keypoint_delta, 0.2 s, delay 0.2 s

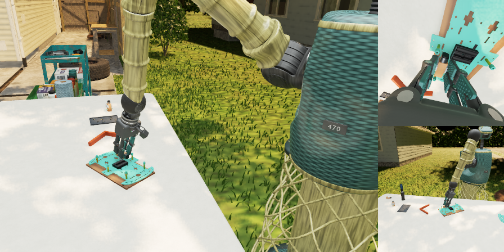R -247 544 1000, -27 94 20, -63 -1 -77, 25. Base. Camera 599, 1 40 92, 100 -3 0

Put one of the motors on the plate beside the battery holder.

R500501499509499514490499491 B500500500
